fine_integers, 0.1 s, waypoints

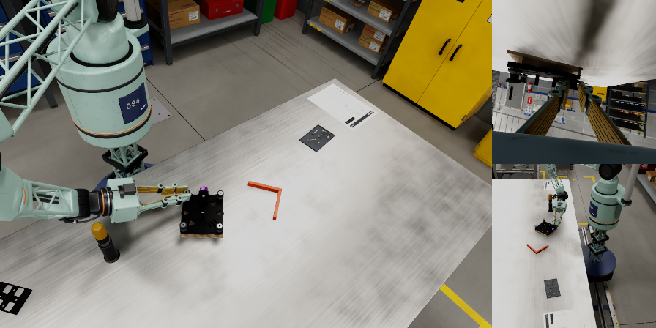R 435 -134 56, 56 77 -31, -81 58 0, 23. Base. Camera 876 -629 1011, -26 59 -76, 86 50 9
43548,-13393,5618,-8822,17261,6431,2296,0,0,0

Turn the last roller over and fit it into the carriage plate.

43552,-13396,5609,-8847,17261,6356,964,9,4,-3
